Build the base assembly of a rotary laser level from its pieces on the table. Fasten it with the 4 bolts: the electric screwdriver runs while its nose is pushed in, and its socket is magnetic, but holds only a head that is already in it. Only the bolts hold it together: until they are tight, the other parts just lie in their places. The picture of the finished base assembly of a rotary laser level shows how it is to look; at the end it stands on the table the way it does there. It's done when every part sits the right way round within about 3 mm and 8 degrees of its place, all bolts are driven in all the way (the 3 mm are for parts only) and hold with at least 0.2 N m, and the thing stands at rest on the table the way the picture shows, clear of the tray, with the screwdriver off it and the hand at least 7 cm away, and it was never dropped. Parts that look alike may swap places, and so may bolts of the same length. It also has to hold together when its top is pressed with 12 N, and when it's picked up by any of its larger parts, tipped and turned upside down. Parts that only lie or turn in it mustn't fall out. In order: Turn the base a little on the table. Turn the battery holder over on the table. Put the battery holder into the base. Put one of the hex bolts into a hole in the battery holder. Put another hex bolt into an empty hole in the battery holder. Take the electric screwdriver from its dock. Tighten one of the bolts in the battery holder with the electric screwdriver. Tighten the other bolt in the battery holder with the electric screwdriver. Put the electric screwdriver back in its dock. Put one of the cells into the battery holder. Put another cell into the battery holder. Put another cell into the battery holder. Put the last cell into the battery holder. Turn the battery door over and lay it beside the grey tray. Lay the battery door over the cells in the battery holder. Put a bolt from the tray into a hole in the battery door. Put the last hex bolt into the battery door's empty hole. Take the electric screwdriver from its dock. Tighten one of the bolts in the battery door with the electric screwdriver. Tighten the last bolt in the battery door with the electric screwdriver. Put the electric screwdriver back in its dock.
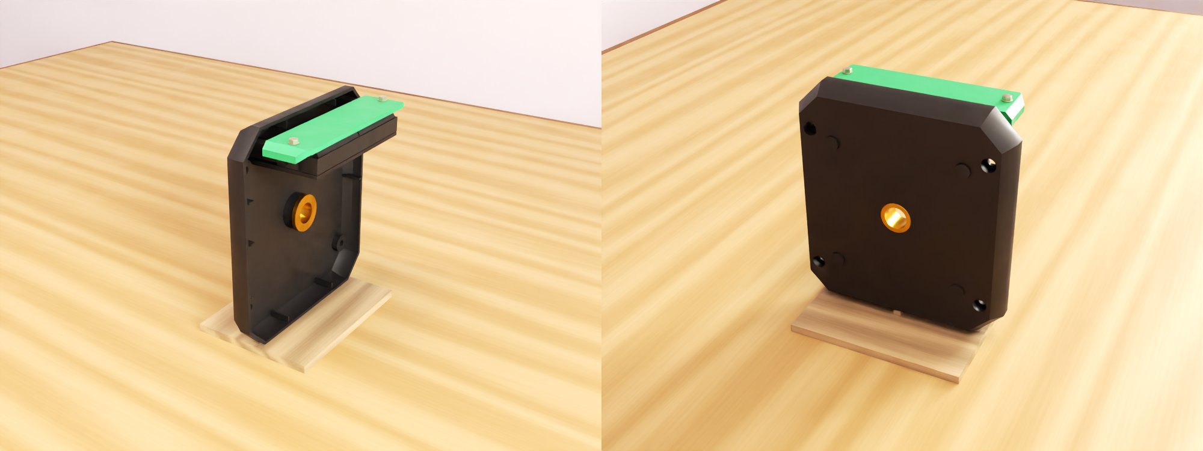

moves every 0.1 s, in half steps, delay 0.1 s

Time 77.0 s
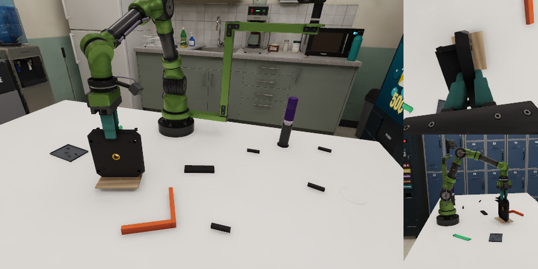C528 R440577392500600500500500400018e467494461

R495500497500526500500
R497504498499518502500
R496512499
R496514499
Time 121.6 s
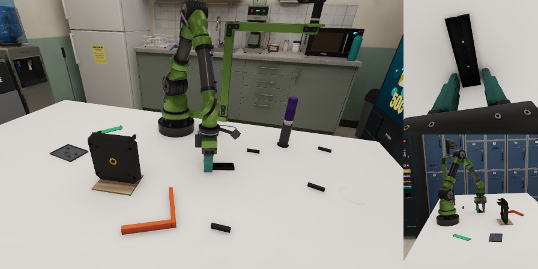C528 R510619415501600500502500400042e495498458

R513464502
R538464501
R548474501500498500497
R544488503e504500501
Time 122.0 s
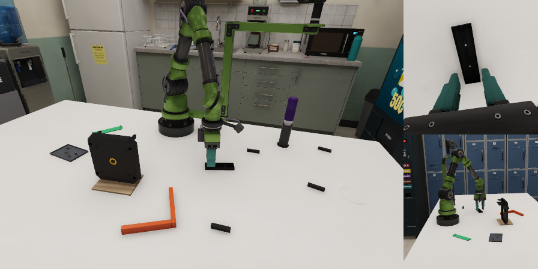C528 R515612416501600500503500400040e495496463

R529496503
R512500501500500500508
hold
hold
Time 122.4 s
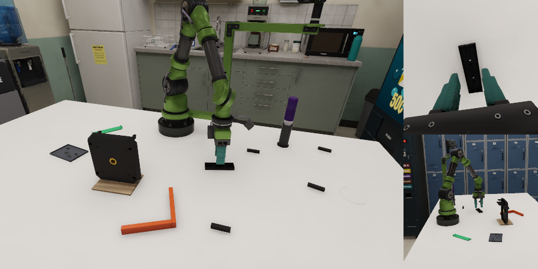C528 R520611416501600500503500400040e495496462

hold
R500500500500500500497
hold
hold
hold
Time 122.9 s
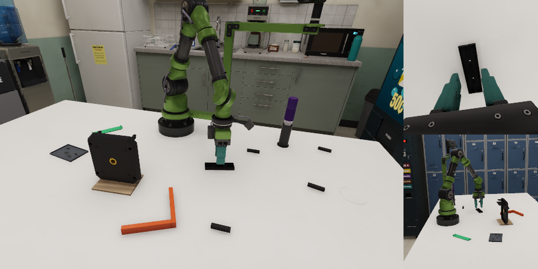C528 R520611416501600500503499400037e495496462

R500500500500500500497
hold
R500500500500500500497
hold
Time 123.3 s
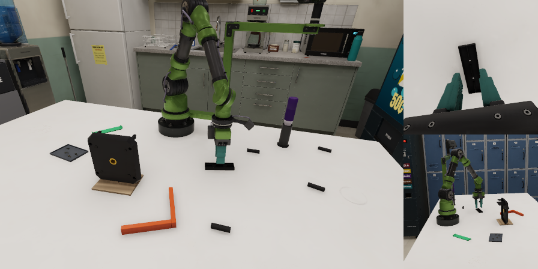C528 R520611416501600500503499400032e495496462

R500500500500500500497
hold
R500500500500500500497
hold
